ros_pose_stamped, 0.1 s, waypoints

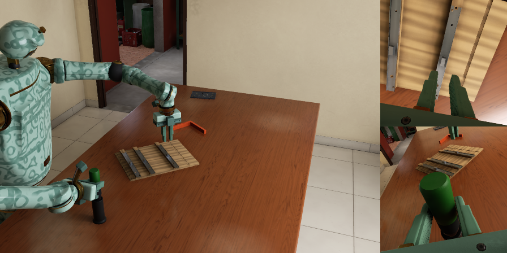R 418 -232 158, 23 90 -38, 97 -25 -1, 34. L 615 195 108, 0 -1 -100, 88 48 0, 19. Base. Camera 792 -1332 937, -5 89 -45, 100 6 1
right_pose: {position: {x: 0.4183, y: -0.2317, z: 0.1578}, orientation: {x: -0.657, y: -0.509, z: -0.438, w: 0.344}}
right_gripper: {position: 0.0341}
left_pose: {position: {x: 0.6146, y: 0.1952, z: 0.1076}, orientation: {x: 0.512, y: 0.859, z: -0.002, w: 0.003}}
left_gripper: {position: 0.0189}
base: {forward: 0.0000, left: 0.0000, turn_left: 0.000}

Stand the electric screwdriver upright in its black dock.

right_pose: {position: {x: 0.4187, y: -0.2323, z: 0.1542}, orientation: {x: -0.658, y: -0.512, z: -0.437, w: 0.338}}
right_gripper: {position: 0.0242}
left_pose: {position: {x: 0.6135, y: 0.1956, z: 0.1060}, orientation: {x: 0.512, y: 0.859, z: -0.001, w: 0.001}}
base: {forward: -0.0001, left: 0.0000, turn_left: 0.000}
